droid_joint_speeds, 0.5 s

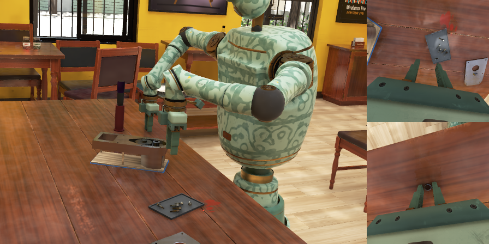R joints 44 95 -78 118 87 -59 46, 282 -471 775, 0 0 -100, 0 100 0, 23. L joints 89 45 -84 111 120 -113 96, 459 193 933, 0 0 -100, 12 99 0, 40. Torso joints 293. Base. Camera 1017 1432 1423, -41 -87 -29, -91 41 8

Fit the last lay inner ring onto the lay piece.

[0.00, 0.00, -0.01, 0.01, -0.04, 0.01, 0.03, 0.87, 0.00, 0.00, 0.00, 0.00, 0.00, 0.00, 0.00, 0.64, 0.000, 0.000, 0.000, 0.000]
